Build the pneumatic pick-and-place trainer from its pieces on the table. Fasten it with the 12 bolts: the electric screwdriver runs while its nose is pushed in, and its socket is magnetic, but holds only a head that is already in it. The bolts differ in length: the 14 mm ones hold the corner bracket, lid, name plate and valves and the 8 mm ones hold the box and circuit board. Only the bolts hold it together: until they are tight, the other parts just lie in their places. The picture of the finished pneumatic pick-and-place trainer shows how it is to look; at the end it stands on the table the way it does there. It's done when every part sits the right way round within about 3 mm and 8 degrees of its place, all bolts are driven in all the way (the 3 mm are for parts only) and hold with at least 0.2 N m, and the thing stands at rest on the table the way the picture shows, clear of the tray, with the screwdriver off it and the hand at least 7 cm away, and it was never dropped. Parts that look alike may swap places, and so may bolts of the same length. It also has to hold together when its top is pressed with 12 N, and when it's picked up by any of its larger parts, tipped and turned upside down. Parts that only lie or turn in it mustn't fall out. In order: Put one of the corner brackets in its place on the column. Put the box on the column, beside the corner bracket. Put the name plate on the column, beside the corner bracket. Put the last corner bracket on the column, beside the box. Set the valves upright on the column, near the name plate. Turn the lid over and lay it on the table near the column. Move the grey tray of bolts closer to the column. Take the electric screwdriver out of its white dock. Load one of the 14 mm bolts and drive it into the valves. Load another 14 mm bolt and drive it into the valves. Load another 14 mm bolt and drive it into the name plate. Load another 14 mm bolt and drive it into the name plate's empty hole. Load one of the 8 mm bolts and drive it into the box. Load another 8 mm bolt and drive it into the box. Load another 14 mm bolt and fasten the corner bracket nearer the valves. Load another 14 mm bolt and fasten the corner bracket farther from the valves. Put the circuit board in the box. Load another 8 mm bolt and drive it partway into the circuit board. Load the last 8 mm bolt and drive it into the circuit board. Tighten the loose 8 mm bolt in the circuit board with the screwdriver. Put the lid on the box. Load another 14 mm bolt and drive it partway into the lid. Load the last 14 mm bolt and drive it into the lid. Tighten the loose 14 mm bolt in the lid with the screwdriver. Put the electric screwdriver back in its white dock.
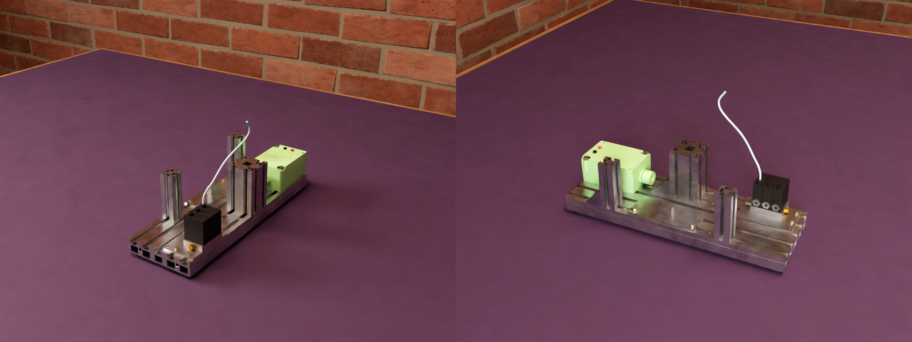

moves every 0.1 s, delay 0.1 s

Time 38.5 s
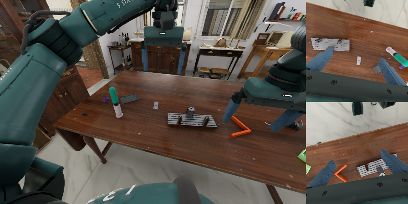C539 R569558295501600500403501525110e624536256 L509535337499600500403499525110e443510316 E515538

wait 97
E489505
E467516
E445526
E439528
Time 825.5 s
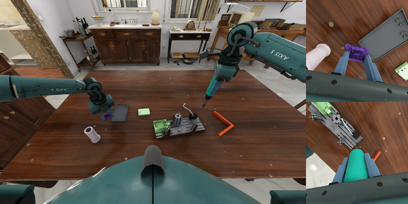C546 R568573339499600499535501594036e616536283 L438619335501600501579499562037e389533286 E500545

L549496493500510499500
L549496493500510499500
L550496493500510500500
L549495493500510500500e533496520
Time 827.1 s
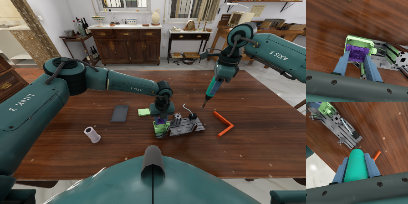C546 R568574339499600499535501594036e616536283 L511619326502600500599498515037e442538309 E500545

L501510500
L500506500
hold
hold
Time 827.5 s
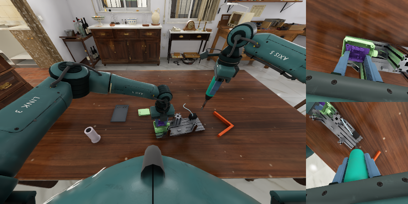C546 R568574339499600499535501594036e616536283 L511622326502600500599498515037e443540309 E500545

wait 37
L500501500
L500502500501501501500
L500504500
L500505500
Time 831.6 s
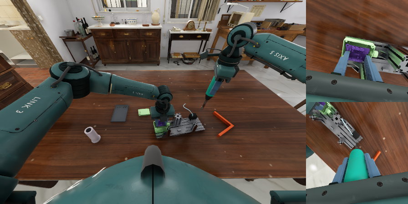C546 R568574339499600499535501594036e616536283 L511622326501600501599499515037e443540309 E500545

L499506500
L500505500501500500500e502499500
L500505500
L500505500
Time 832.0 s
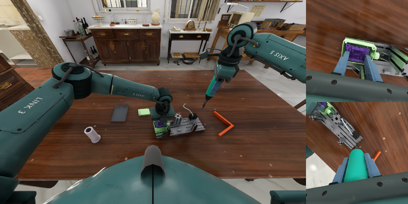C546 R568573339499600499535501594036e616536283 L511624326501600502599499514037e444540309 E500545

L500506500
L500506500
L500505500
L500505500
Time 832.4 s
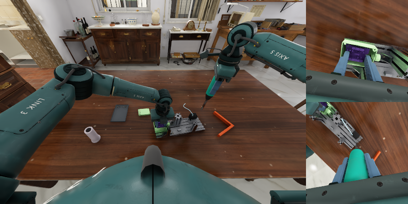C546 R568573339499600499535501594036e616536283 L511627326501600502599499515037e445542309 E500545

hold
L500502499
L500501499
L500502499
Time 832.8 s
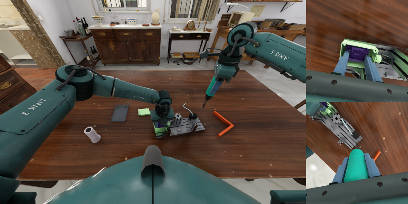C546 R568573339499600499535501594036e616536283 L511628326501600502599499515037e445542309 E500545

L500501500
hold
hold
L500501500
hold
hold
hold
hold
hold
hold
hold
hold
hold
hold
hold
hold
hold
hold
hold
hold
hold
hold
hold
hold
hold
hold
hold
L500501500500500500500
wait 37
L500501500500500500514
L500501500500500500504
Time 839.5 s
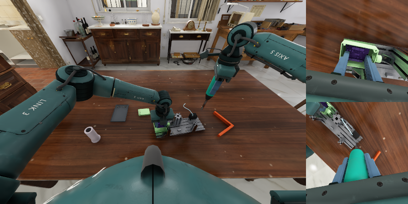C546 R568573339499600499535501594036e616536283 L511628326501600502599499514037e445542309 E500545

hold
hold
L500500500
L500499500
